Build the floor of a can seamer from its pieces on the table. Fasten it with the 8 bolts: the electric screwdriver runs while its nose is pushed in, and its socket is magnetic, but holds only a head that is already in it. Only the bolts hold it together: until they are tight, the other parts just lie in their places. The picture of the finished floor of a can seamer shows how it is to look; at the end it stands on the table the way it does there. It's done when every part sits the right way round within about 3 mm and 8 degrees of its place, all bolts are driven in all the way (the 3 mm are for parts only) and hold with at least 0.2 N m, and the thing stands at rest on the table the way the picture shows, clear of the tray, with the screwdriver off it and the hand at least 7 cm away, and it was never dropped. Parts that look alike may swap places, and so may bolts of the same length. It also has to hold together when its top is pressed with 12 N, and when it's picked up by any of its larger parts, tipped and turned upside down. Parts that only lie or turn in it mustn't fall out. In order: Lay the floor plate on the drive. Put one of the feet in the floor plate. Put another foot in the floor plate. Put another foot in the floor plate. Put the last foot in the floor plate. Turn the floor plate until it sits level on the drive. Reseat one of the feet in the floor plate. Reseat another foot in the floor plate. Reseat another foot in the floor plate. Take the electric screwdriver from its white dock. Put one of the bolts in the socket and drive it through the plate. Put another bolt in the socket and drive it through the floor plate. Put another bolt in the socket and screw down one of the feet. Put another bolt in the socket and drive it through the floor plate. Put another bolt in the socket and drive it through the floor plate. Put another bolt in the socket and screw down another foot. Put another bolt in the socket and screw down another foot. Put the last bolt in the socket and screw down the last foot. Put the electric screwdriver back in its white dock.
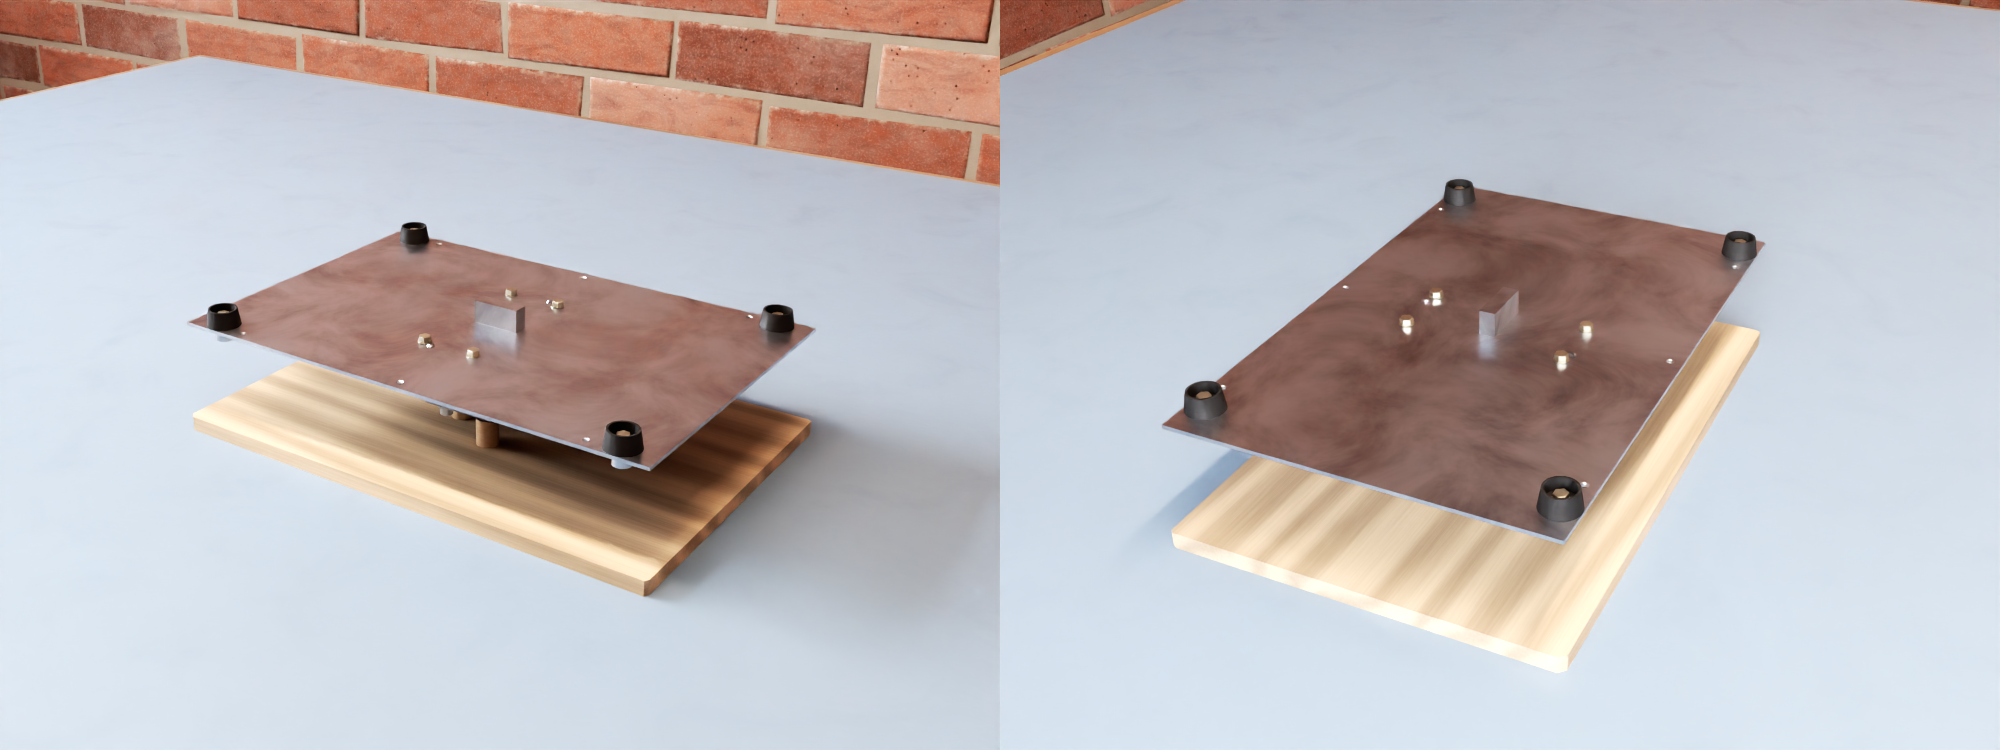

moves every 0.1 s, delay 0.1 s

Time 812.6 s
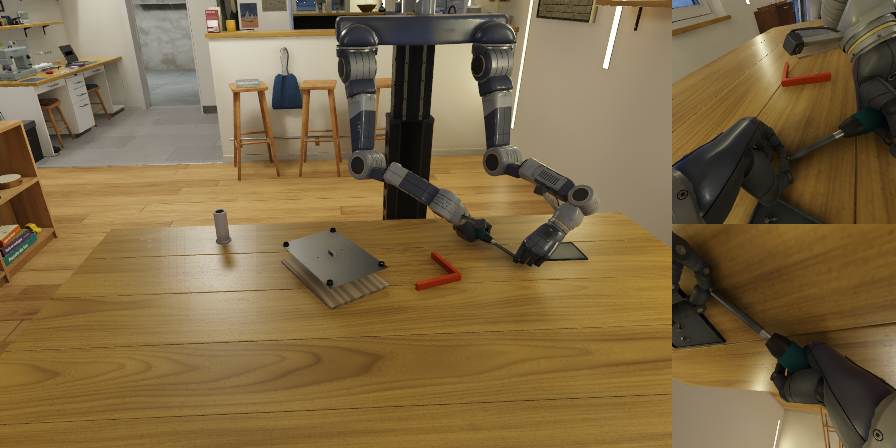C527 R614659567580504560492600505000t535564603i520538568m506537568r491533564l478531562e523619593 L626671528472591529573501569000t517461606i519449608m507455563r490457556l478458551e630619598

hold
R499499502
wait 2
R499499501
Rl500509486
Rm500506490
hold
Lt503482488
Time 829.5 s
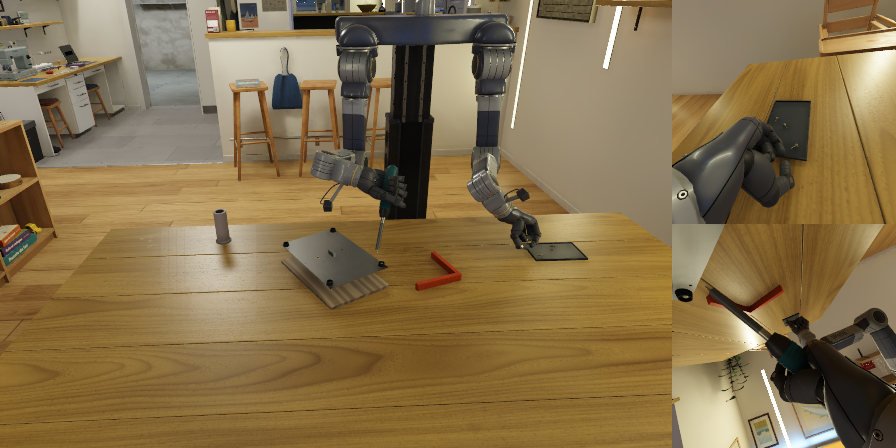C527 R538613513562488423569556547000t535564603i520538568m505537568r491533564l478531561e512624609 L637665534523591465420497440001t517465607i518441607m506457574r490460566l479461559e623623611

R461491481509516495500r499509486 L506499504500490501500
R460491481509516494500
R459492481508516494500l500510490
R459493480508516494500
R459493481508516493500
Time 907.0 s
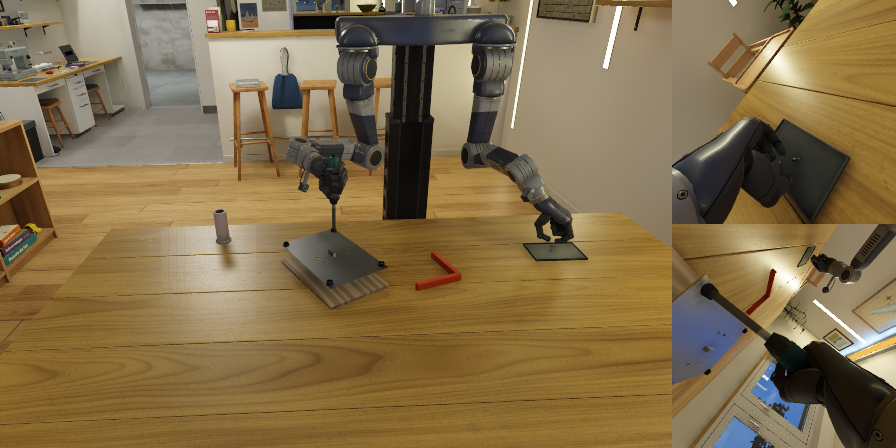C527 R496617533495510401599514497000t535564603i520538568m505537568r491533563l478532560e526623632 L655663541501600500414501551001t517465606i518441608m506457574r490460566l478461560e620624632

L503499501499525500500
L502499501499518500500
L501499501500509500500
hold
hold
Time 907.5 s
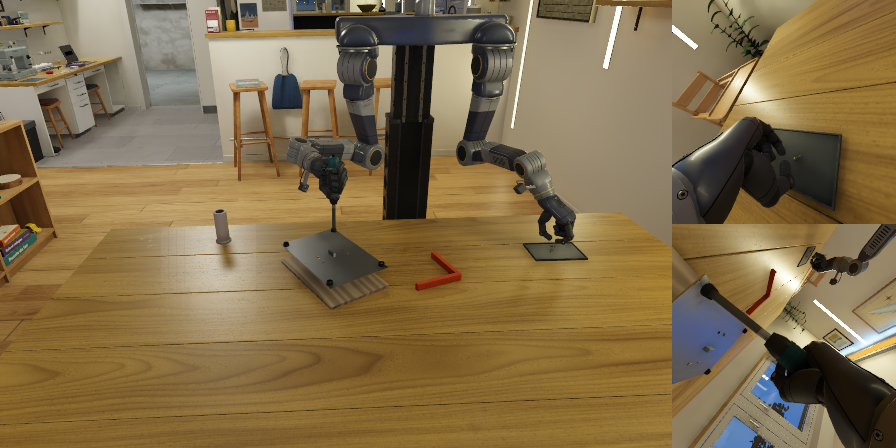C527 R496617533495510401599514497000t535564603i520538568m505537568r491533563l478532560e526623632 L656663541501600500432501573001t517465606i518441608m506457574r490460566l478461560e618624636

hold
hold
Rm500505489
hold
Rr498510490
hold
hold
Rr499510490
hold
hold
hold
hold
hold
Rl500510488
hold
hold
hold
hold
hold
hold
Rr500510490
hold
hold
Rl499510489
Rr499510490
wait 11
Rr498510490
hold
hold
hold
Rr499510490 L500500501
L499505498
L498511494
Rm501506489 L498513493
L498512496
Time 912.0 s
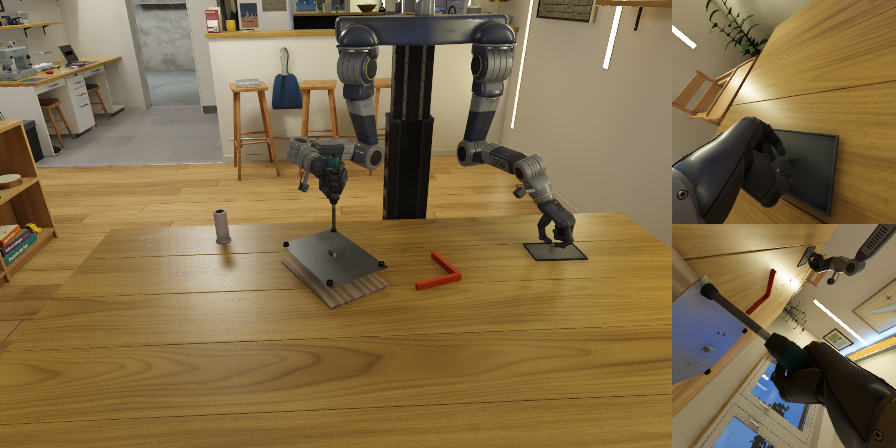C527 R496617533495510401599514497000t535564603i520538568m505537568r490533563l478531560e526623632 L655667539500600500431500573001t517465606i518441608m506457574r490460566l478461560e619624635

L499510498
L500508500
L500504501
hold
Rr500510490 Li500499500
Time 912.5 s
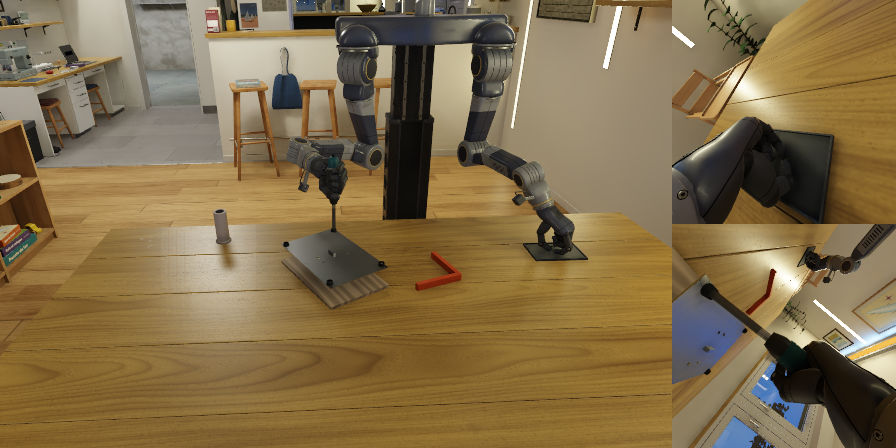C527 R496617533495510401599514497000t535564603i520538568m506537568r490533563l478531560e526623632 L655670538501600499431501573001t517465606i518441608m506457574r490460566l478461560e619624635

Lt500497500i500503500
Rm500506489 Lt500495500i500504500
Lt500496500
Li500504500
Rr499510490 Lt500498500i500504500
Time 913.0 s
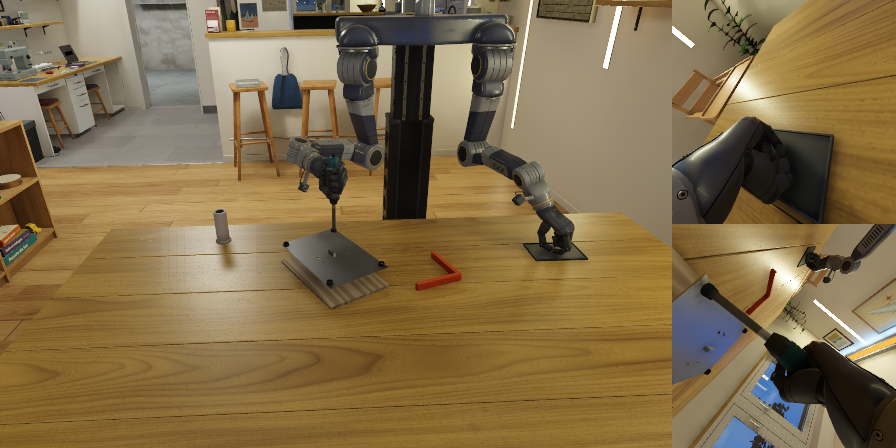C527 R496617533495510401599514497000t535564603i520538568m506537568r491533563l478531560e526623632 L655670538501600499431501573000t517461606i519445607m506457574r490460566l478461560e619624635

Lt500498500
L500500501t500497500i500503500
L500498502t500500499i500501499r500500499
L500496502t501498498i501503498m500500497r500500497l501500498
L500493501
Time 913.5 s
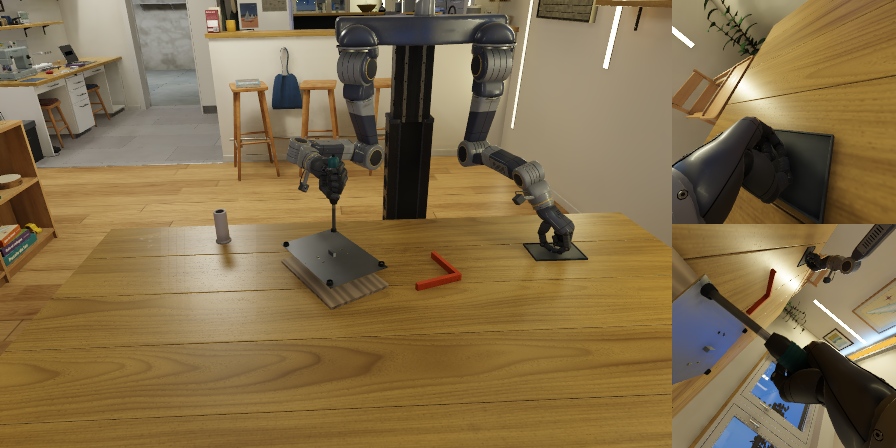C527 R496617533495510401599514497000t535564603i520538568m506537568r491533563l478531560e526623632 L655669539501600500431501573000t518460606i519447607m506457574r490460565l479461559e619624635

Rl500511488 L500492501t501497498i501504498m500500497r500500497l501499497
L500494501m500500497r500500497l501500497
L500497501t500497499m500500497r500500497
Lm500500497r500500497l500500498
Rr498510490 Lm500500497r500500497l500500498
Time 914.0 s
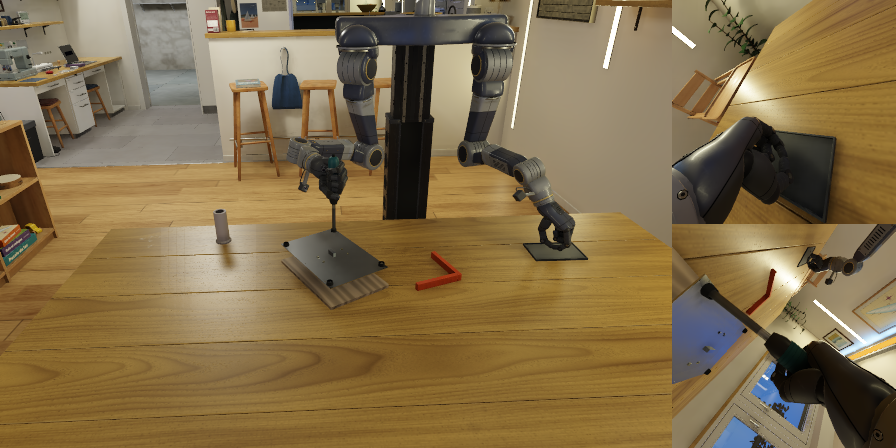C527 R496617533495510401599514497000t535564603i520538568m506537568r491533563l478532560e526623632 L655667539501600500431501573000t518460606i519447608m507457569r490460561l479461555e619624635

Rm500506489 Lm500500497l500499498
Lm500500497r500499498l500499498
Lm500499498
Lm500499498l500499499
Lr499499499
Rr499510490 Ll500499499
Lr500499499
Rl499510489 Lr500499499
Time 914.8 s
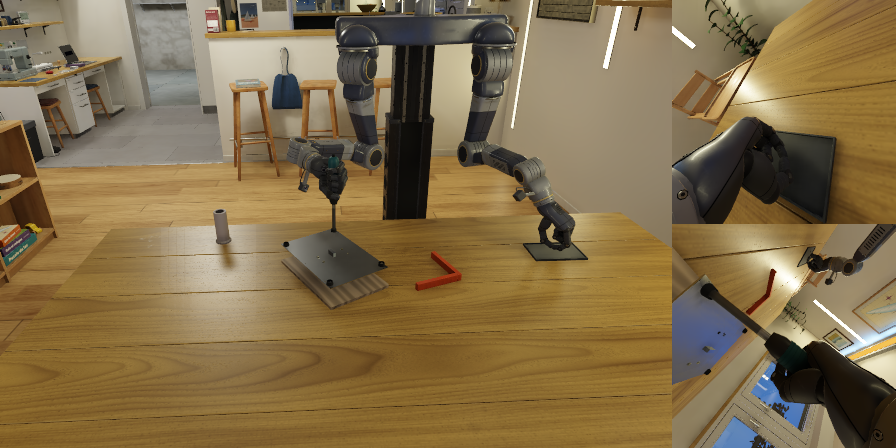C527 R496617533495510401599514497000t535564603i520538568m505537568r491533563l478532560e526623632 L655667539501600500431501573000t518460606i519447608m507455564r490458557l478459552e619624635

hold
hold
hold
hold
hold
hold
Rr500510490
hold
hold
hold
hold
hold
Rr499510490
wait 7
Rr498510490
L499500500
L489500497500492500500
L477499493500482500500
L466499490500473500500
L459499488500466500500
Rr499510490 L455499487500463499500
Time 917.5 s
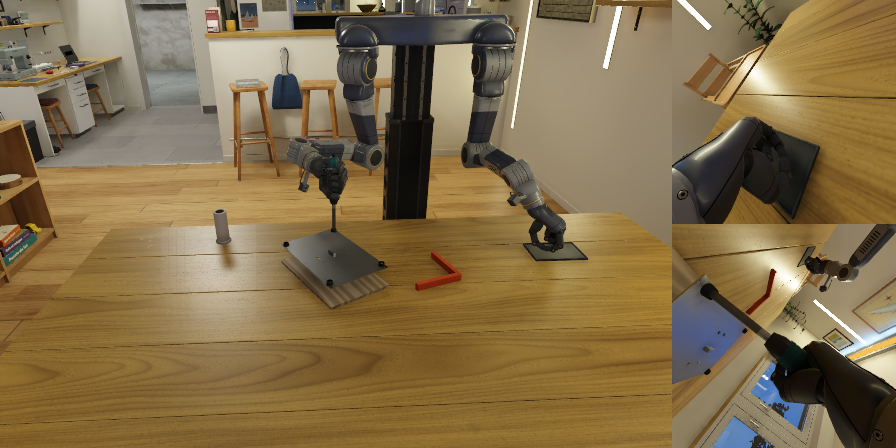C527 R496617533495510401599514497000t535564603i520538568m505537568r490533563l478532560e526623632 L643667535500600500413500549000t518460606i519447608m507455564r490458557l478459552e622625625

L455499486500464499500
L464502489500471500500i501504497
L475506493500480501500
L487508498501489501500
L496508500t500498500i500503498
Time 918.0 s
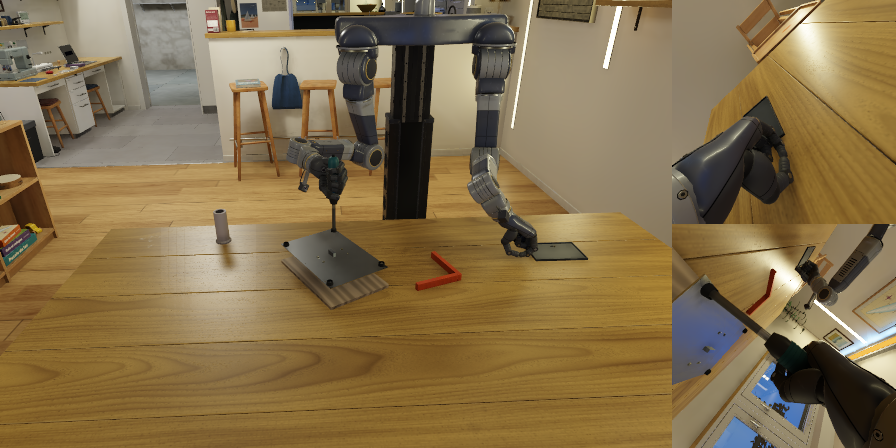C527 R496617532495510401599514497000t535564603i520538568m505537568r490533563l478532560e526623632 L625669529501600499400501499000t518460606i520447607m507455564r490458557l478459552e619622604

L500505501t500499500i500501499
Rr500510490l499510488 Lt500501500i500499500
L500501501500500500500t500502500i500498500
Lt500504500i500496500
Lt500505501i500495501
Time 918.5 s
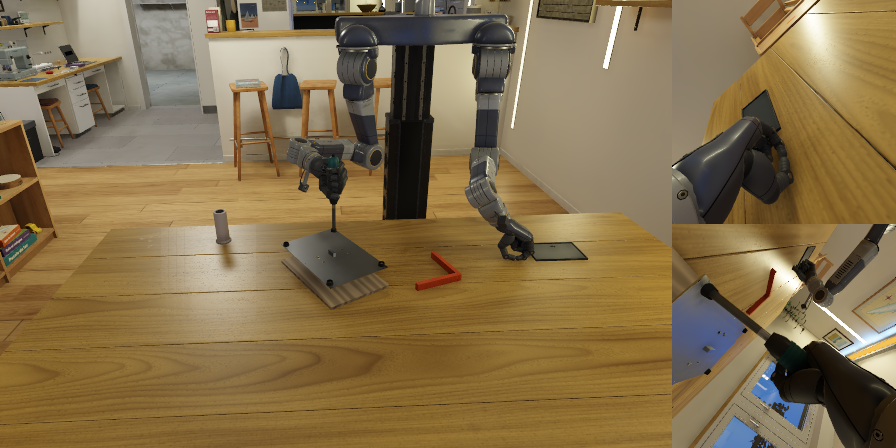C527 R496617533495510401599514497000t535564603i520538568m505537568r491533563l478531560e526623632 L624671529501600500400501497000t518461606i520446607m507455564r490458557l478459552e619622604

Lt500507502i499493501m500501504r500501504l500501503
Lt500507502i499493501m500500506
Lt499506501i498494501m500500506
Lt499505501i498496501m500500506r500502504l501502503
Rr499510490 L500499501t500500501i499500501m500501505r500501506l501501505
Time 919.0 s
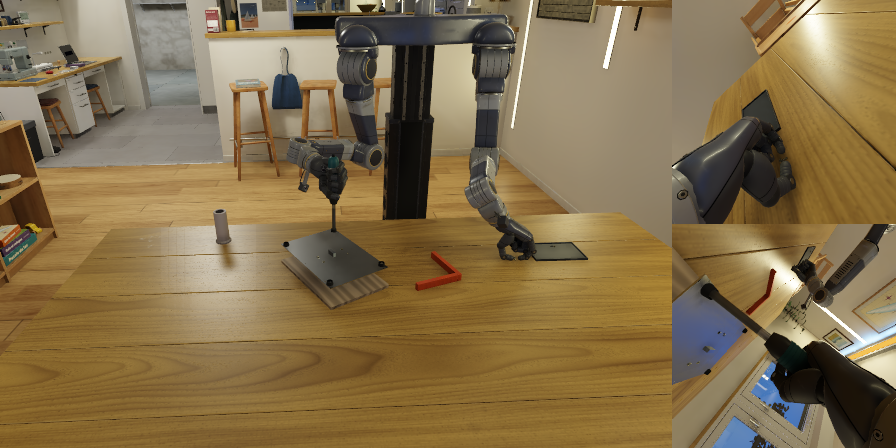C527 R496617533495510401599514497000t535564603i520538568m505537568r491533563l478531560e526623632 L624671529501600500400501497006t518468606i519438607m507456570r490459560l478460555e619622604

L500491501500501500500t500498499i500502499r500500504
L501483501498503500500t501495498i501505498m500500498r500499499l500499500
L502484500493514501500m500500497r500500497l500500497
L502491501488526502500t500497499m500500497r500500497l501500497
L502496502487533504500m500500497r500500497l501499498
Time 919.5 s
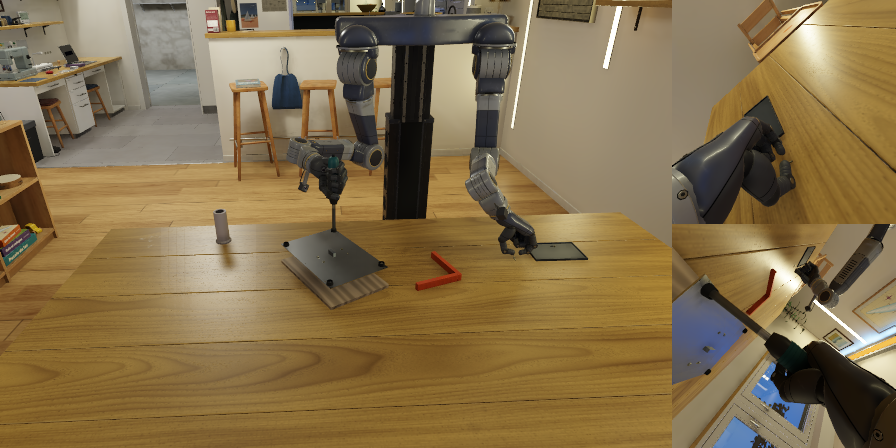C527 R496617532495510401599514497000t535564603i520538568m505537568r491533563l478531560e526623632 L625665529499600493401500512000t518464605i519442606m507457571r490460563l479461557e621624614

L503499501487535505500t500499500i500501500m500500497r500500497l501499498
L503500500488536505500t500499500i500501500m500500497r500500497l500500498
Rr498510491 L502500499490537506500t499502502i499498502m499500505r500500505l500501504
L503500499493535506500l500501505
L504499498494532505500t500502501
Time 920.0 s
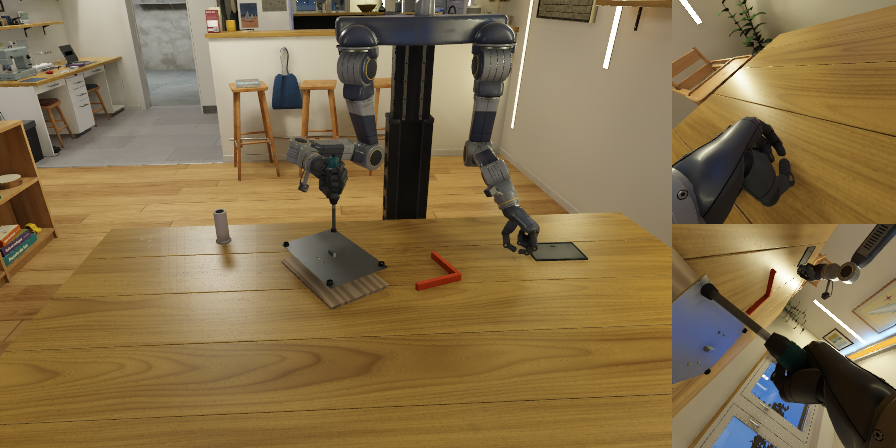C527 R496617533495510401599514497000t535564603i520538568m505537568r490533563l478531560e526623632 L625665528479596481430499571000t518464606i518442607m506457570r490460562l479461556e621624637

Rr499510490 L504499497496532505500t500501500
Rl500511489 L503500497497532504500r500500501
L503500496498533504500i500501500
L502500496499536504500
L501498496499538503500
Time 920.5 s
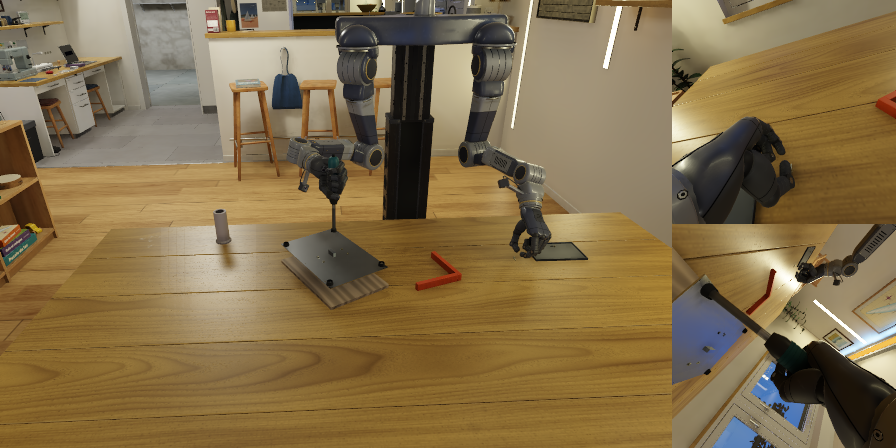C527 R496617533495510401599514497000t535564603i520538568m505537568r490533563l478532560e526623632 L626665527464593494483500599002t517465606i518440608m506457573r490460566l479461559e620625627

L501498496499539503500
L501498496500539502500
L500499496500539501500
Rl499510488 L499499496500539500500
L499499496500538500500
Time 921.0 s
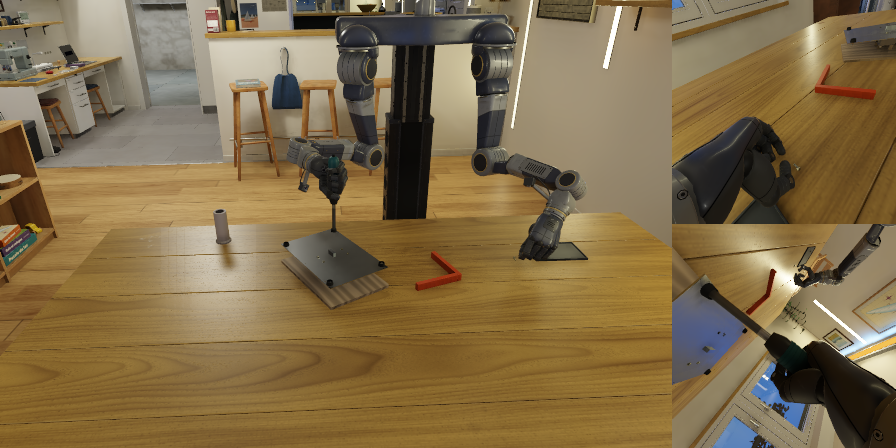C527 R496617533495510401599514497000t535564603i520538568m505537568r490533563l478532560e526623632 L626665526466592521553501585002t517465606i518440608m506457573r490460566l479461559e628621601

L500499497500538500500
L499499498500538500500
L499499498500535500500
L499501498500527500500
Rr500510490 L499502500500518500500
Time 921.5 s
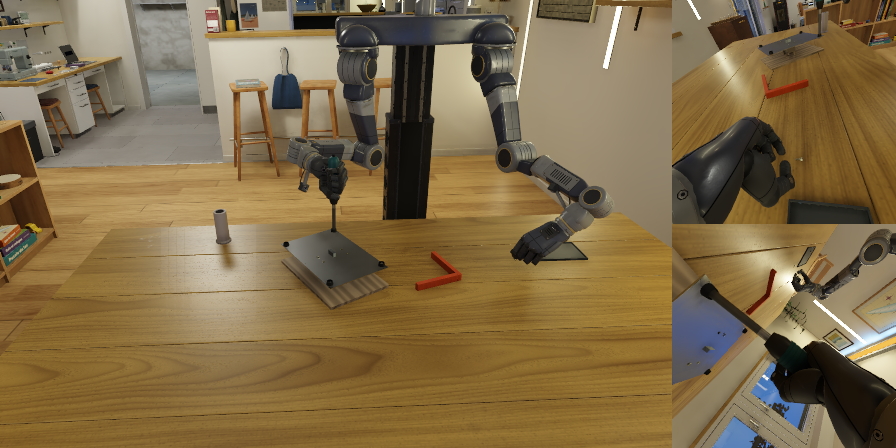C527 R496617533495510401599514497000t535564603i520538568m505537568r490533563l478532560e526623632 L627665524487591538595500532002t517465606i518440608m506457573r490460566l479461559e637607579

L499501501500508500500
hold
L500500501
hold
L500500501500500500500
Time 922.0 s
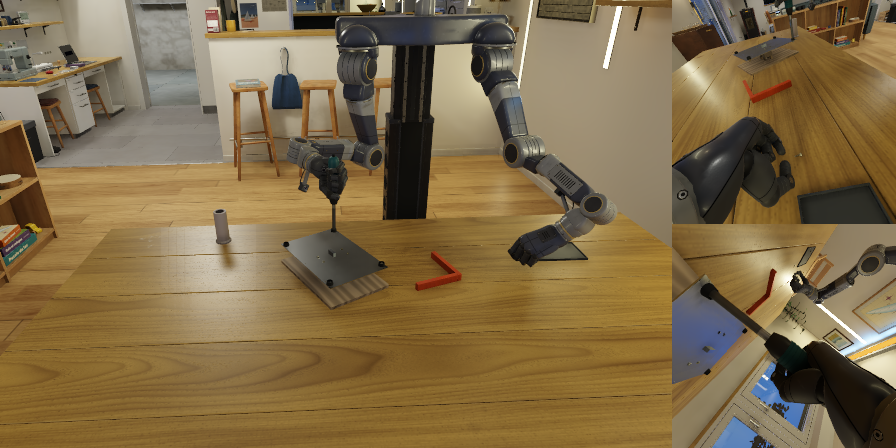C527 R496617533495510401599514497000t535564603i520538568m505537568r491533563l478531560e526623632 L627666524491591540598500521002t517465606i518440608m506457573r490460566l479461559e637605576

hold
hold
Rr499510489
hold
hold
hold
hold
Rr498510490
hold
hold
hold
Rr499510490
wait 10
L498501504
Rr500510490 L495504510
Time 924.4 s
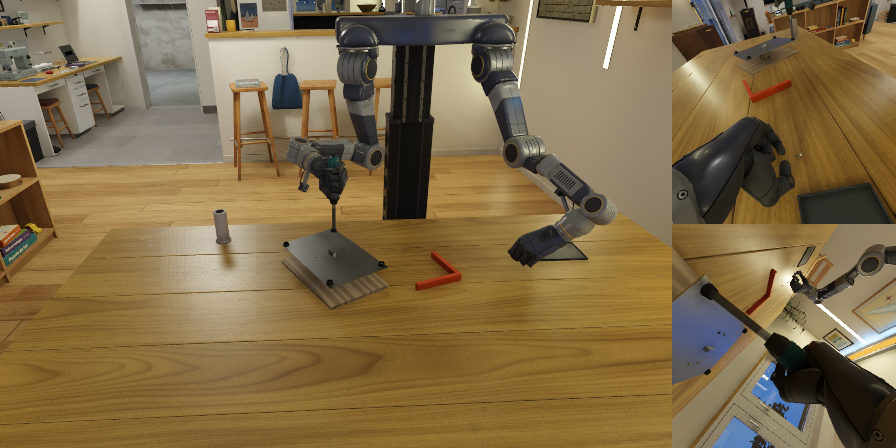C527 R496617533495510401599514497000t535564603i520538568m505537568r490533563l478531560e526623632 L627666524491591540598500521002t517465606i518440608m506457573r490460566l479461559e637605577

L493507513499500500500
L493509511
L496509507
L499508503
Rr499510490 L500506502
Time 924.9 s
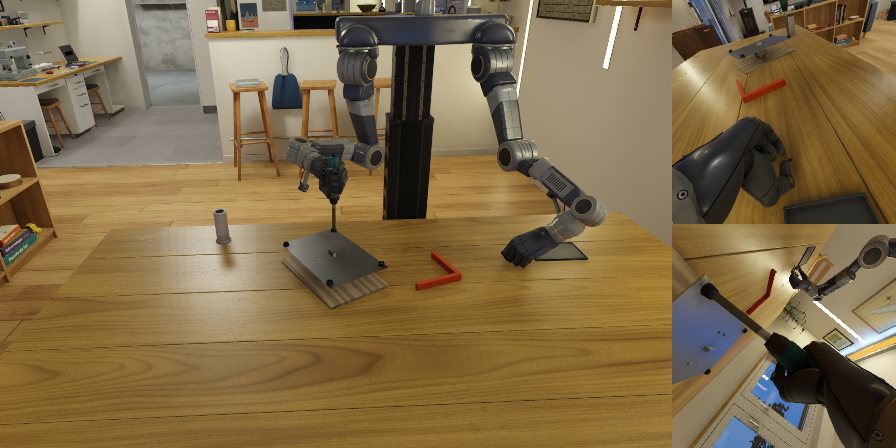C527 R496617533495510401599514497000t535564603i520538568m505537568r491533563l478531560e526623632 L624670528491592539598500521002t517465606i518440608m506457573r490460566l479461559e635609581

hold
hold
hold
Lt500496500i501505500
hold
hold
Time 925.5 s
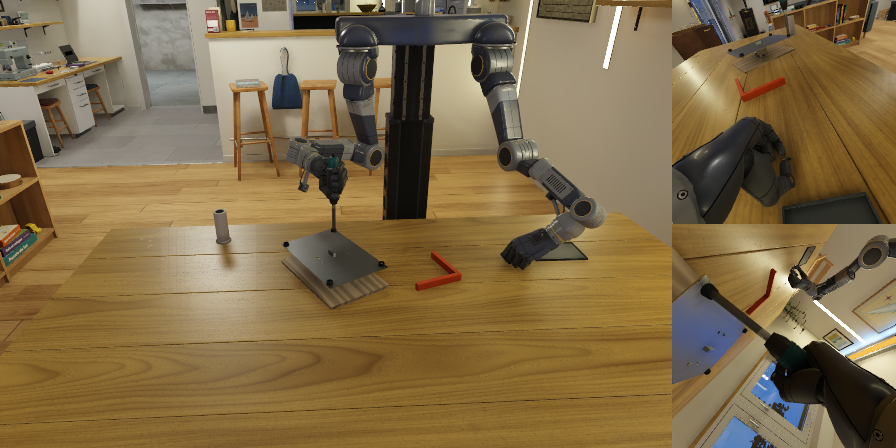C527 R496617533495510401599514497000t535564603i520538568m505537568r491533563l478531560e526623632 L624671528491592539598501521000t518463606i519444608m506457573r490460566l479461559e635609581

L500503502i500504501
Li500504501
L500502502t499503501i500502501
Rr498510491 L501501502t499500500i500502499r500500499
L501499502t500497499i501504498m501500497r500500497l500500497
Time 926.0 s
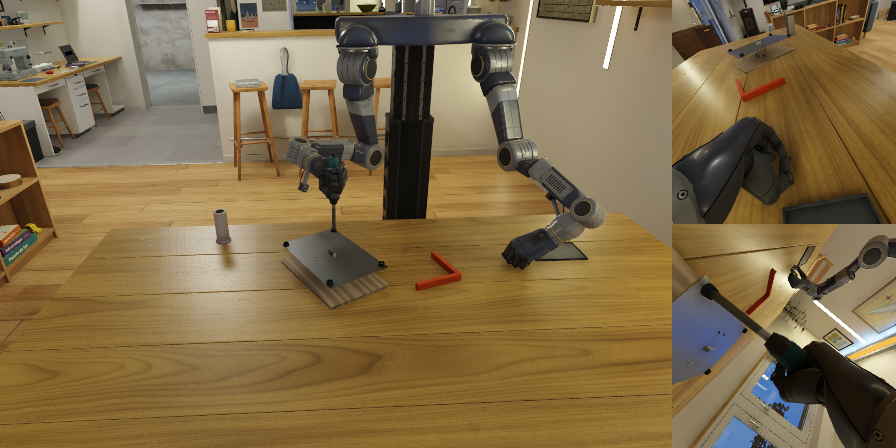C527 R496617533495510401599514497000t535564603i520538568m505537568r491533563l478531560e526623632 L624671528491592539598501521000t518462606i519448608m506457574r490460566l479461559e635609581

L501495502
L500492501t500497499m500500497r500500497
Rr499510490 L500492501t500496498m500500497r500500497l501499498
Li500504498m500500497l501499498
Lm500500497r500500497l500499498
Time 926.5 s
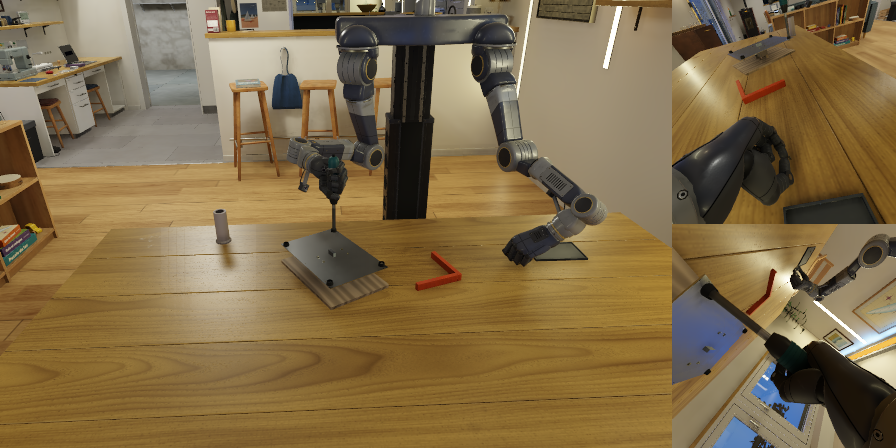C527 R496617533495510401599514497000t535564603i520538568m505537568r490533563l478531560e526623632 L624668528491592539598500521000t518461606i520449608m506457569r490460561l479460555e635610582

Lm500500497r500500497l500500498
Lm500500497l500500498
Lr500499498l500499498
Lm500499498
hold
L500499501500497500500r499499499
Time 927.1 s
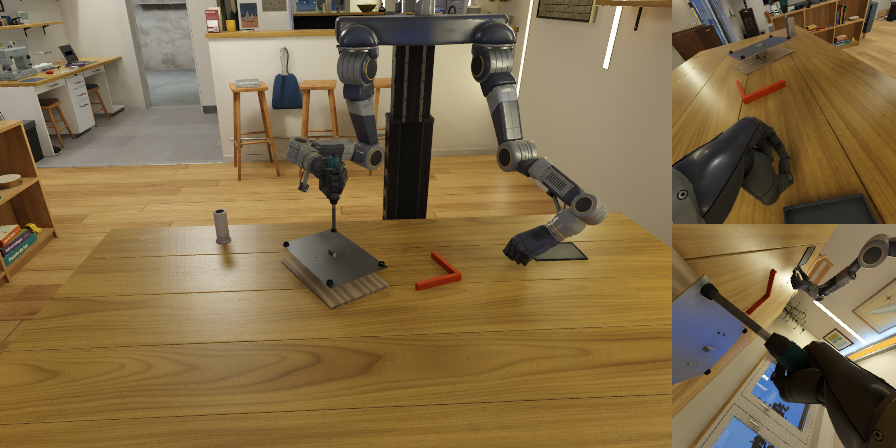C527 R496617533495510401599514497000t535564603i520538568m505537568r490533563l478531560e526623632 L624668528491592539598501521000t518461606i519449608m506456564r490459558l479459552e635610582

L502497501500489500500
R500497501r500510490 L503496502500480500500r500499499
R500490502 L504497503500472500500
R502481501500499500500l500511489 L505501504500469500500
R506474498502494499500r499510490 L504506504500475500500
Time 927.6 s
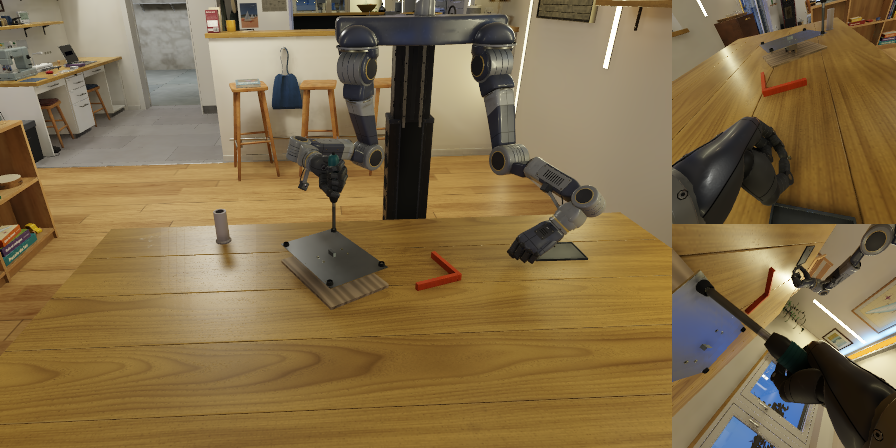C527 R496613533496510401599514497000t535564603i520538568m505537568r491533563l478532560e525624631 L625667529477592533582500557000t518461606i519449608m506456564r490458557l479459552e632617594

R515475495502488498500 L503509502500484500500
R528490493499482499500 L501509500500493500500
R539505495495478501500 L500507500
R544510500490478504500
R544511506487480506500m500506490
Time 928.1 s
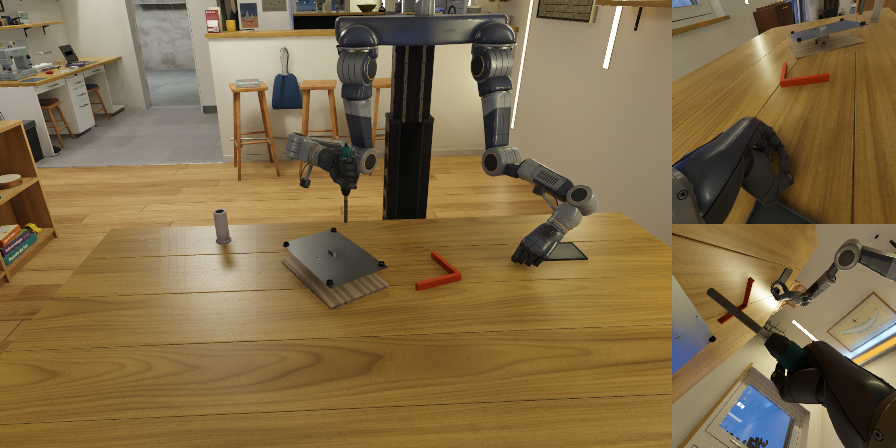C527 R513610530528503404594517528000t535564603i520538568m505537568r491533563l478532560e520625625 L626671529472591529573501569000t518462606i519449608m506456564r490458557l479459552e630619598

R543513509485481508500
R542513511484480508500l499510489
R542514512484480509500
R541514514483481510500
R541514515483481510500r498510490
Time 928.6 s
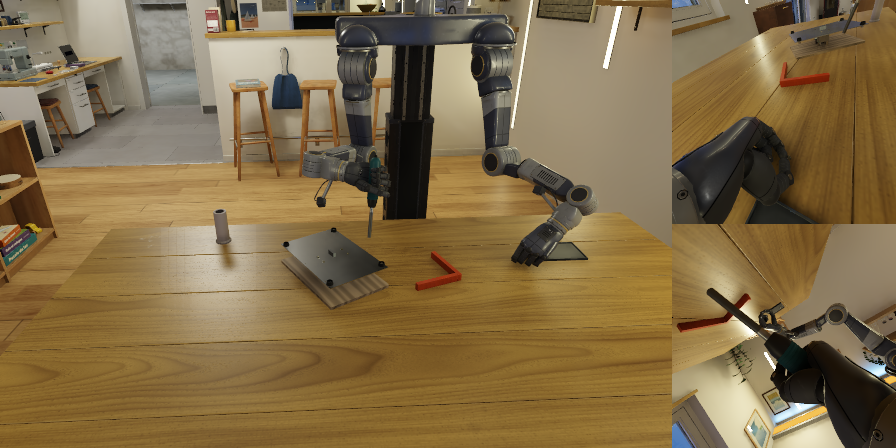C527 R538617537561483423575543550000t535564603i520538568m505537568r491533563l478532560e520624629 L626671529472591529573501569000t518462606i519449608m506456564r490458557l479459552e630619598

R540514515484481510500
R540515514484480510500
R539515514484480510500
R539515515484480510500
R539515516484480510500
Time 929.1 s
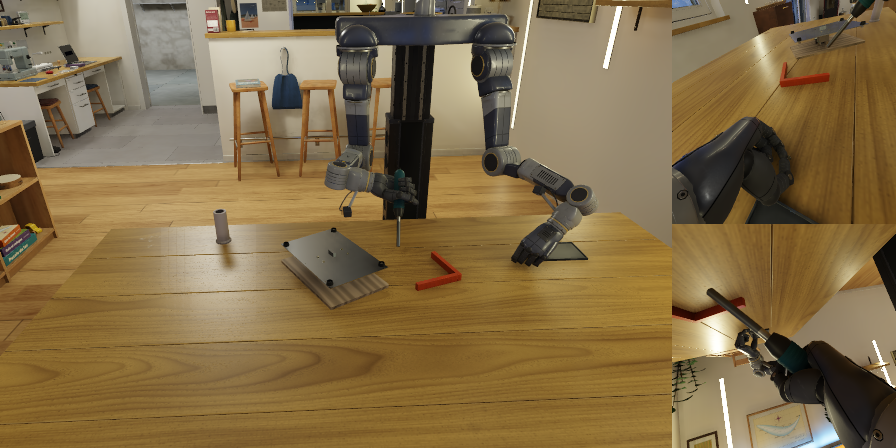C527 R561625546588477458545571554000t535564603i520538568m505537568r490533563l478532560e518624628 L626671529472591529573501569000t518462606i519449608m506456564r490458557l479459552e630619598

R539515516485479510500
R539516516485478509500
R539516516485478508500r499510490
R538517516486478508500l499510488
R538518516486477507500m500506489
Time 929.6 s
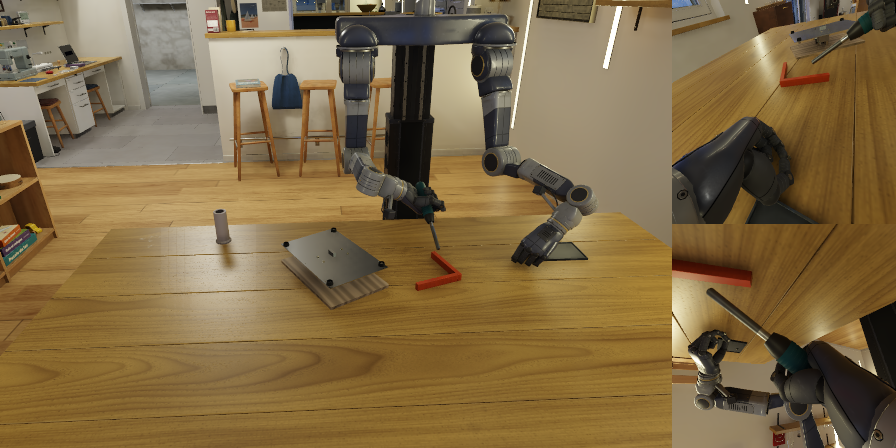C527 R583635556599485503513590542000t535564603i520538568m505537568r490533563l478532560e515625620 L626671529472591529573501569000t518462606i519449608m506456564r490458557l479459552e630619598

R539519517486477505500
R538519518486476504500
R536519520486475503500l499510489
R531521522486475502500
R525523521488478501500
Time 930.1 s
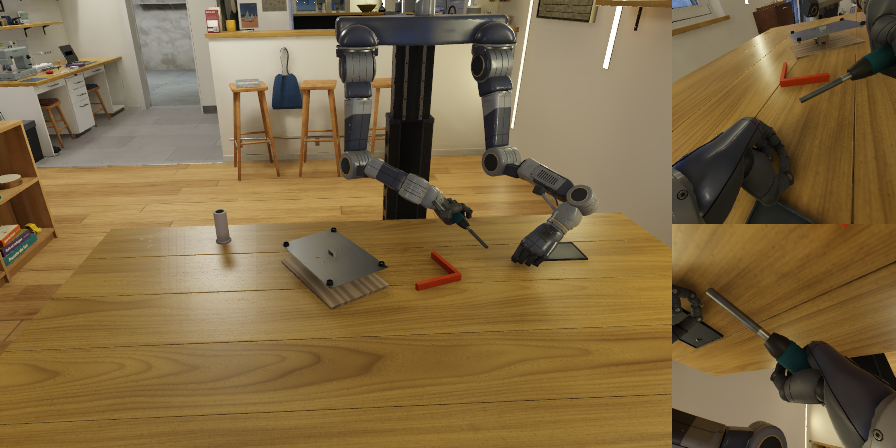C527 R602647568587497550494598518000t535564603i520538568m505537568r491533563l478531560e517623604 L626671529472591529573501569000t518462606i519449608m506456564r490458557l479459552e630619598

R518523511492486501500
R513521502496493501500 Lt500496499
R509516497
R506511495499500501500
R503507496r500510490
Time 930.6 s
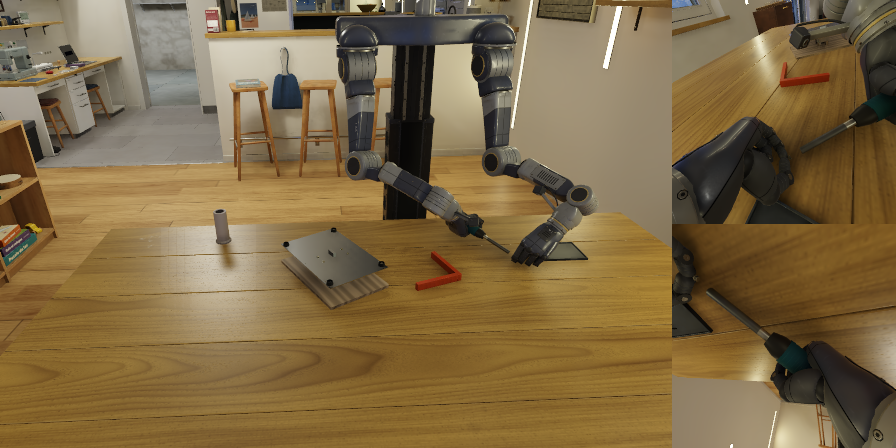C527 R609657570578501562491599510000t535564603i520538568m505537568r491533563l478532560e521620595 L626671529472591529573501569000t518461606i519449608m506456564r490458557l479459552e630619598

R501504498
R501502499
Rr499510490
L500501501
hold
R499499501500500501500
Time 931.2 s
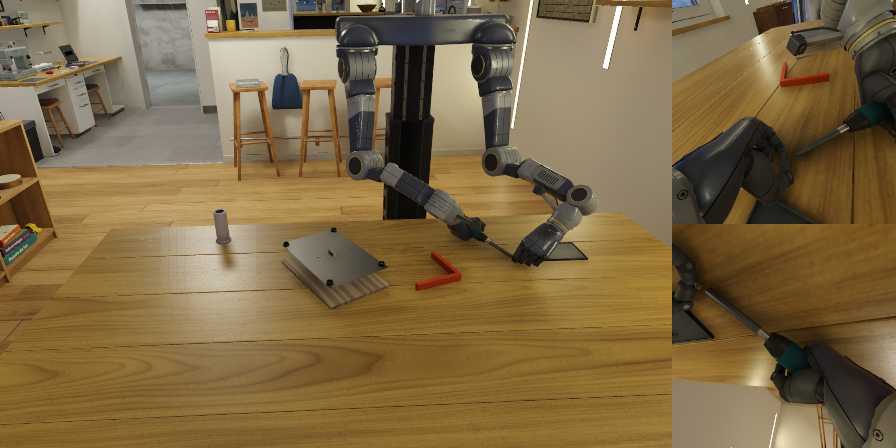C527 R610659569578501562491599509000t535564603i520538568m505537568r491533563l478532560e521620595 L626671529472591529573501569000t518461606i519449608m506456564r490458557l479459552e630619598

hold
hold
hold
Rl500510489
hold
hold
Rr498510490
hold
hold
hold
hold
Rr499510491
hold
Rl499510489
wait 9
Lt500495498i501505497
R502499499 Lt500490494i502510493m500500501r499500501l500500501
R505498497 Lt501484490i503515489
